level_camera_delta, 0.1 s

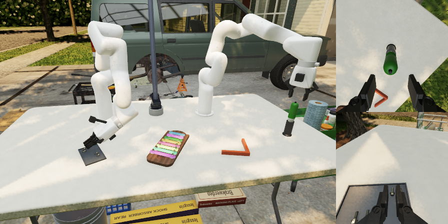R -384 553 864, -76 46 -46, -52 0 85, 14. L 674 361 1015, 0 100 0, 64 0 -77, 60. Camera 1360, 0 41 91, 100 0 0

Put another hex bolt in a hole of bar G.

R499506500500501500500 L500500500
